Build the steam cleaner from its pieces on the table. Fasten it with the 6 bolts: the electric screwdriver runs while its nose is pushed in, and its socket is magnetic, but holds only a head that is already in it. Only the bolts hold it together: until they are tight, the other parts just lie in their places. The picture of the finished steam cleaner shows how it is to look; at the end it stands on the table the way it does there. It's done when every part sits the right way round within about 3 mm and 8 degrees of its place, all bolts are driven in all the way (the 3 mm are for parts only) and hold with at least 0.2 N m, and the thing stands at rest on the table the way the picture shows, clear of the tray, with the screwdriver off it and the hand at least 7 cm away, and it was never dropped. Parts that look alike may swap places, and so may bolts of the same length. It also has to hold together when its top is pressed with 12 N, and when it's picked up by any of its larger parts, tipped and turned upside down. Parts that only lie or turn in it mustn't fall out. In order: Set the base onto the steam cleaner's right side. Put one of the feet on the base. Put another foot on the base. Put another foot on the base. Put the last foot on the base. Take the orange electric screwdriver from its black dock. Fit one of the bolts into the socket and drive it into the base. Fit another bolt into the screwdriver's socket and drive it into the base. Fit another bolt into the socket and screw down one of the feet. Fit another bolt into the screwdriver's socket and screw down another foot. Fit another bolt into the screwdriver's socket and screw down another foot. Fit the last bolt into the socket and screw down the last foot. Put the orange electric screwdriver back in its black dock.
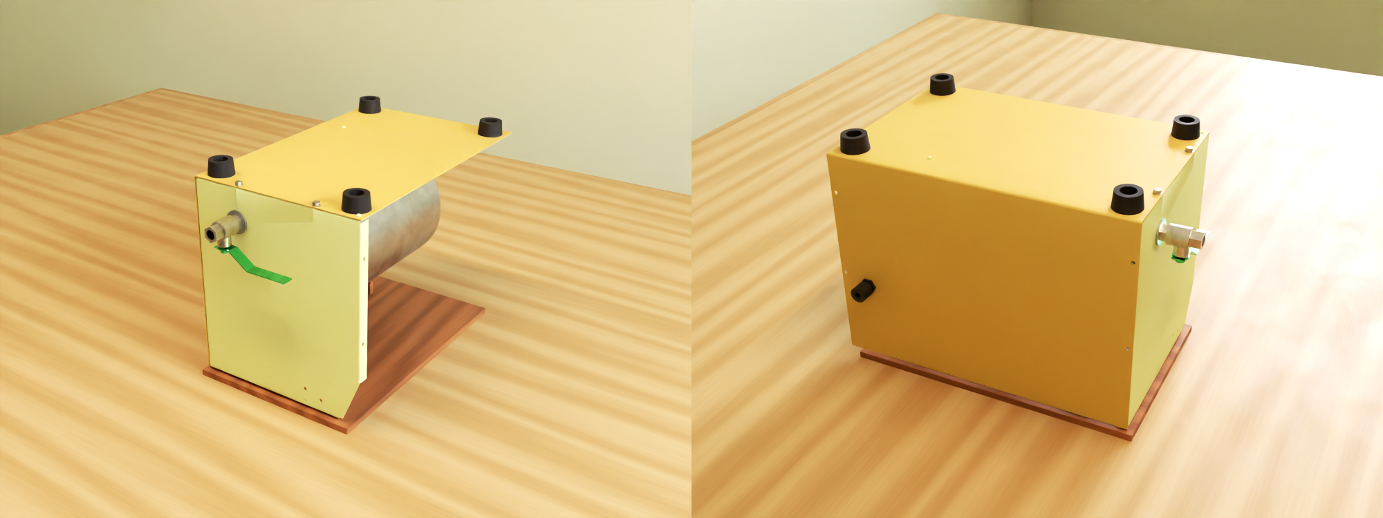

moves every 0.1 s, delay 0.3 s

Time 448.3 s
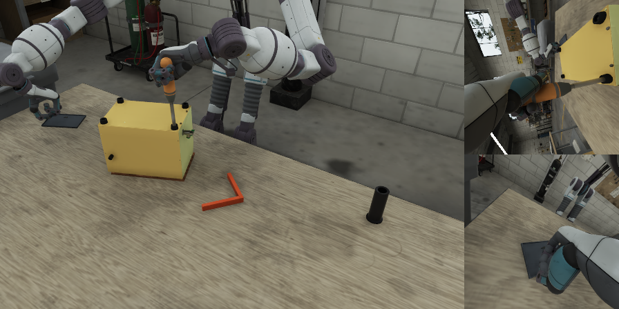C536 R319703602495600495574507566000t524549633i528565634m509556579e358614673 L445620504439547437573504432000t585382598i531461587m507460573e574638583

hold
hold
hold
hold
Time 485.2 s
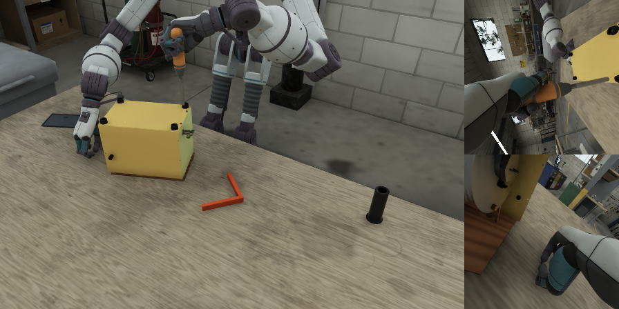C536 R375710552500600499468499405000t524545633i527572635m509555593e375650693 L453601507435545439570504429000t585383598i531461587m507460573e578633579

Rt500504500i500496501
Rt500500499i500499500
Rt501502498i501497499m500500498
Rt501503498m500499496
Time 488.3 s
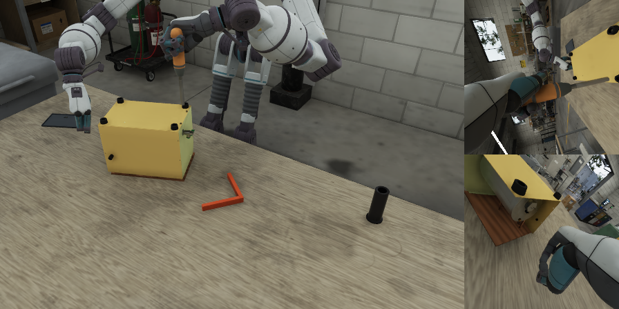C536 R372686557492600496541499409000t524549633i528565635m509555584e358631696 L453601507435545439570504429000t585383598i531461587m507460573e578633579

R493482509480474504500
R493484510478475505500
R494484509476477506500
R494486509474479507500
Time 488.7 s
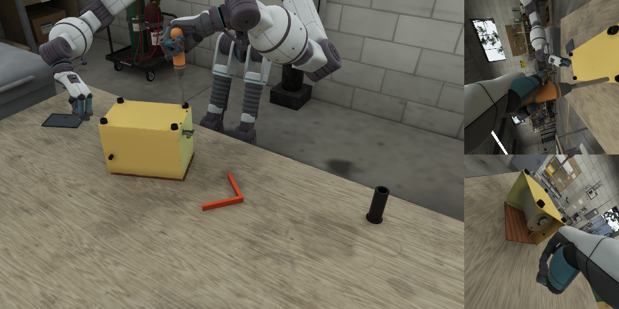C536 R369678560493596472572486432000t524550633i528565635m509555584e356631701 L453600507435545439570504429000t585383598i531461587m507460573e578633579

R494487509472482508500
R494487510471484508500
R494488509470486508500i500498499
R495489508469489509500e517524516
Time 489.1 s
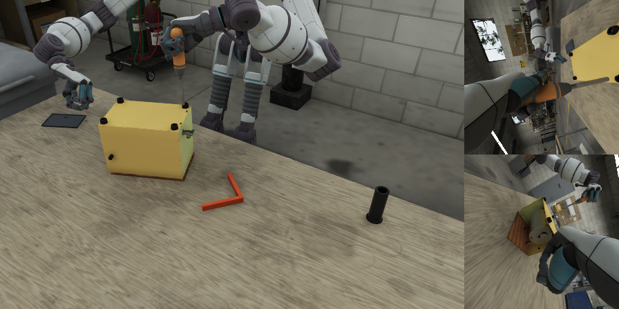C536 R366669563500576435593476473000t524550633i528565635m509555584e359638712 L453601507435545439570504429000t585383598i531461587m507460573e578633579

R496492506473493509500t501503499
R496494505480495507500
R498496502488497504500
R499500501495499501500
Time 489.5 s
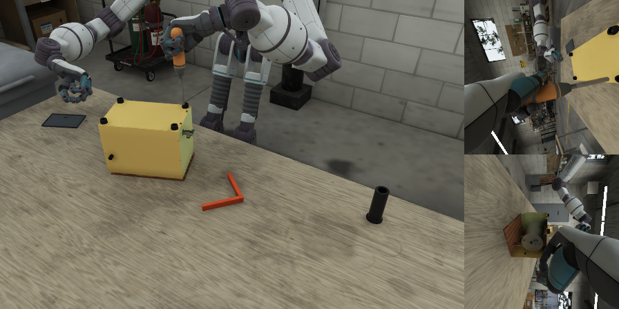C536 R365663565507546412598482498000t524550633i528565635m509555584e364645718 L453600507435545439570504429000t585383598i531461587m507460573e578633579

hold
hold
hold
hold
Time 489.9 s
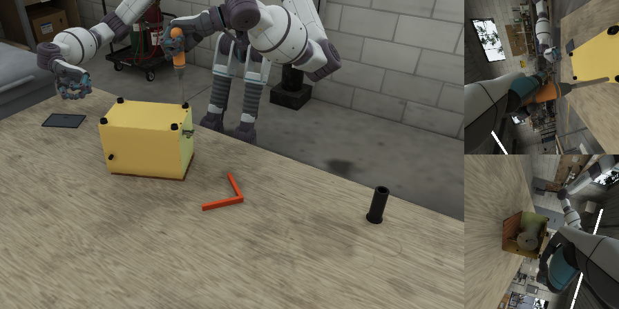C536 R364661566509529405599489506000t524550633i528565635m509555584e368650719 L453600507435545439570504429000t585383598i531461587m507460573e578633579

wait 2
L491501503502500500500
L479503506504500499500
L466506508506500499500
L456507509507500499500
L451509510508500499500
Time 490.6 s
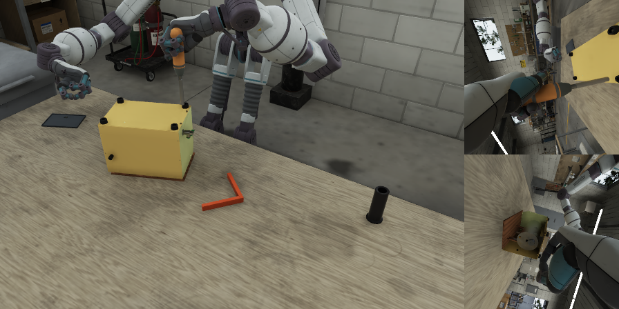C536 R364661566508529405599489505000t524550633i528565635m509555584e368650719 L452601508435546439570505429000t585383598i531461587m507460573e577633579

L451508511508500499500
L452507511508500499500
L452506511508500499500
L450507512508499499500
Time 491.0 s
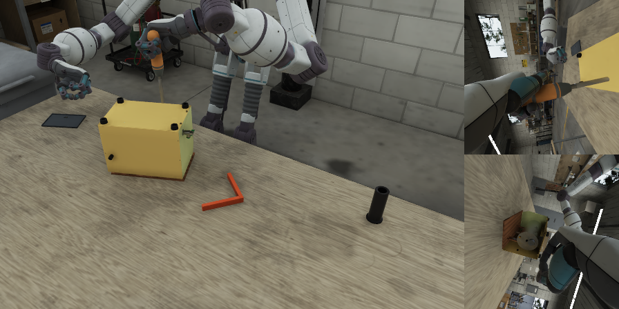C536 R363661566508529405599489505000t524550633i528565635m509555584e368650719 L434605511435552444570511429000t585383598i531461587m507460573e563634576

L449508512508499499500
R500500500 L450509512508500499500
L451509512508500499500
L451510512508500499500
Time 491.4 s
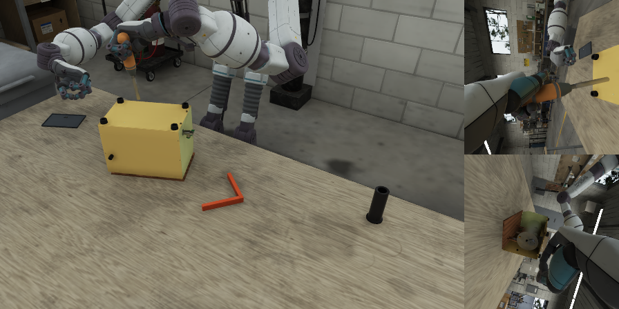C536 R364661566508529405599489505000t524550633i528565635m509555584e368650719 L413608516436559450570518431000t585383598i531461587m507460573e546633575

L451509510507500499500
L450508510507500499500
Ri501497499 L451508512508500499500
L451508513508499499500
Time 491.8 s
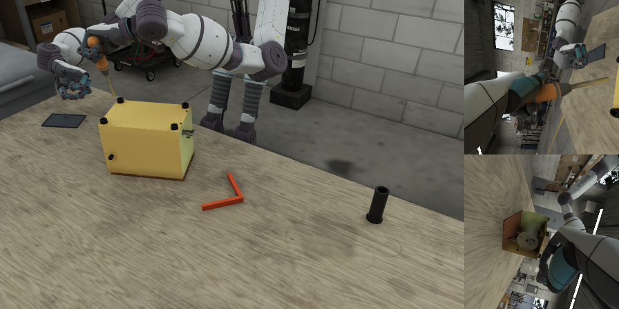C536 R364661566508529405599489505000t524550633i528565635m509555584e368650719 L391613522437565458570525434000t585383598i531461587m507460573e528632575

L450508512508499499500
L454509511508500499500
L460511510507500499500
L474514507
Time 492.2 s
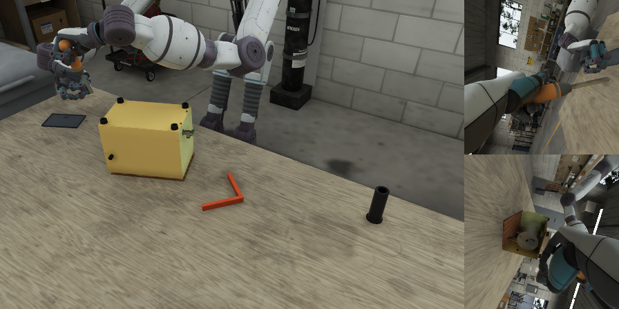C536 R364661566508529405599489505000t524550633i528565635m509555584e368650719 L369618527438570465571531437000t585383598i531461587m507460573e509627578

L487516504502499500500
L497515501
L500511500
L501506500
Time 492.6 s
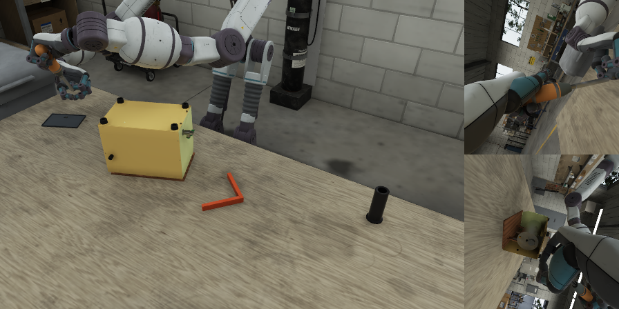C536 R363661566508529405599489505000t524550633i528565635m509555584e368650719 L352623532439574472571536440000t585383598i531461587m507460573e494623582

hold
hold
hold
hold
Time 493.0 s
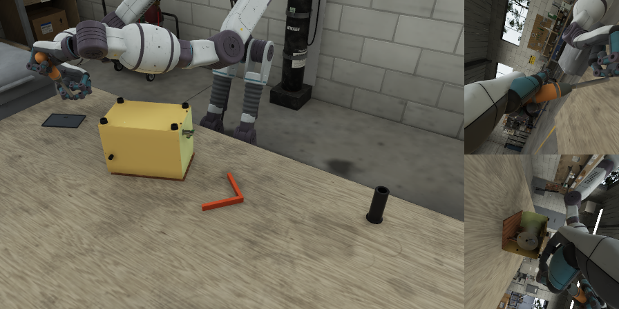C536 R364661566508529405599489505000t524550633i528565635m509555584e368650719 L351629532439574472571537440000t585383598i531461587m507460573e494625584

hold
L500499500
hold
hold
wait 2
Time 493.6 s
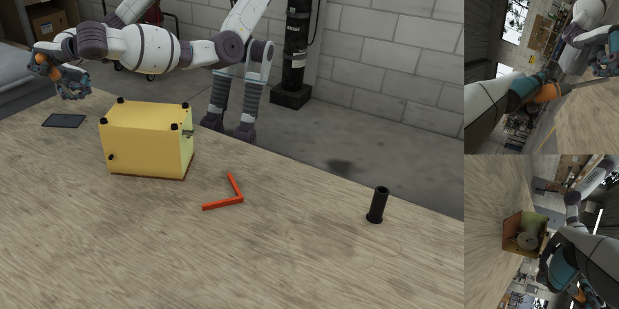C536 R364661566508529405599489505000t524550633i528565635m509555584e368650719 L351629532439574472571537441000t585383598i531461587m507460573e494625584

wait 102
Rt502503499
hold
Rt501503498
R500500502
R499500510
R497501520501500500500
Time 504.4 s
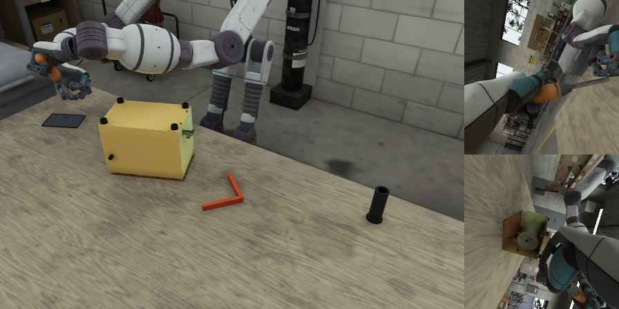C536 R364661566508529405599489505000t525550633i528565635m509555584e368650719 L351629532439574472571537441000t585383598i531461587m507460573e494625584

R492506524509504497500
R487511522518508493500e484482523
R483515519523511490500
R482516517525513489500
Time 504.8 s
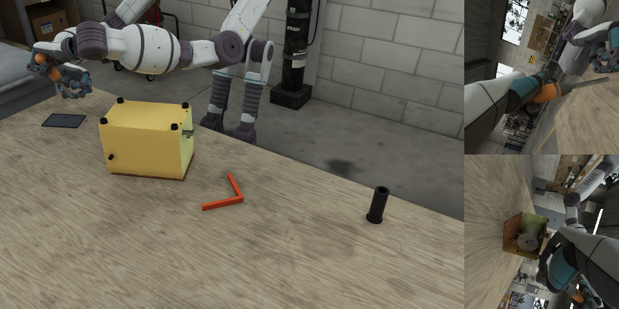C536 R363661570508529405599489505000t525549633i528565635m509555584e368650724 L351629532439574472571537441000t585383598i531461587m507460573e494625584

R482519515526515489500e480474511
R480519514525517489500
R480519515523518489500
R481520516522519489500
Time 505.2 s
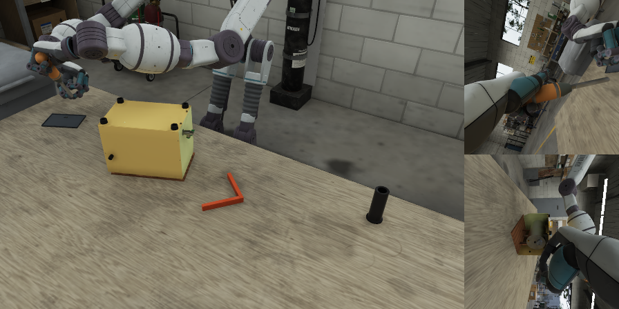C536 R356669579500557418596477484000t525549633i528565635m509555584e361641732 L351629532439574472571537440000t585383598i531461587m507460573e494625584

R480521516521521490500
R479521515520522490500
R479521515519524490500
R478522515518525491500
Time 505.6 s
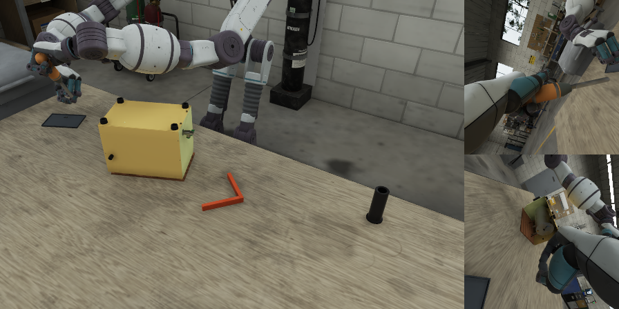C536 R347679587494583444583473451000t525549633i528565635m509555584e354632735 L351629532439574472571537441000t585383598i531461587m507460573e494625584

R478523516516526492500i500498499e493486504
R478524518514527492500
R478524518512528493500
R479525519511528493500
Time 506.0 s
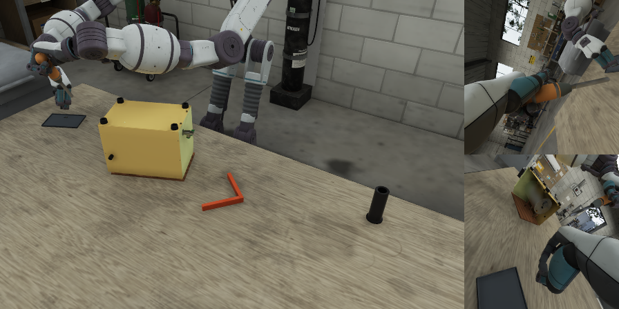C536 R338689594493596473556482419000t525549633i529565635m509555584e351626736 L351629532439574472571537441000t585383598i531461587m507460573e494625584

R483520515508523495500
R488513510505516497500
R494506505503509499500
hold
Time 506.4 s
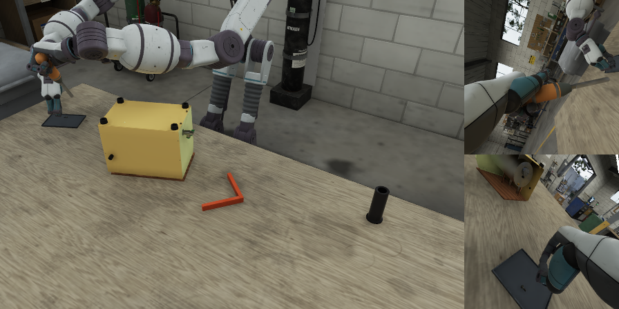C536 R329700603498600495517495402000t525549633i528565635m509555584e349623738 L351629532439574472571537441000t585383598i531461587m507460573e494625584

R501500500
hold
hold
hold
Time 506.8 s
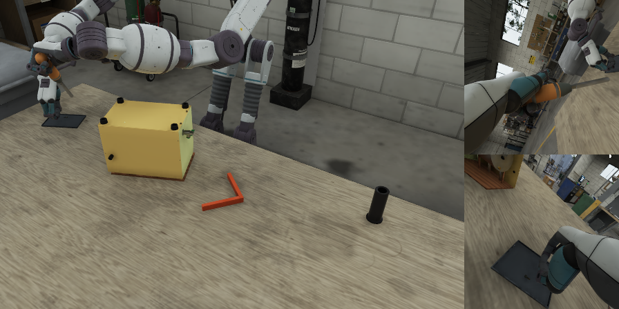C536 R325704606501600500501500400000t525549633i528565635m509555584e349623739 L351629532439574472571537441000t585383598i531461587m507460573e494625584

R500502500
R500508500
R500512500
R500514500
R499511500
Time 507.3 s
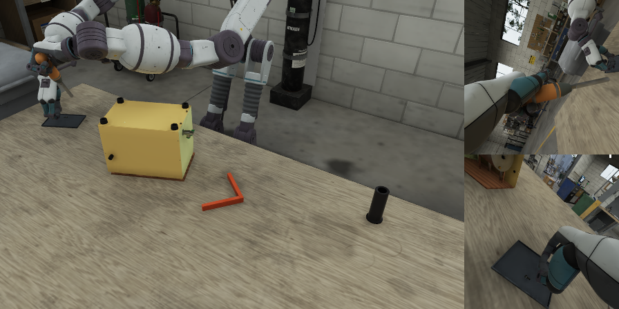C536 R325704606501600500501500400000t525549633i528565635m509555584e350623739 L351629532439574472571537440000t585383598i531461587m507460573e494625584

hold
Rt500502499i500499499
Rt500501500i500499500
Rt500499500i500501500
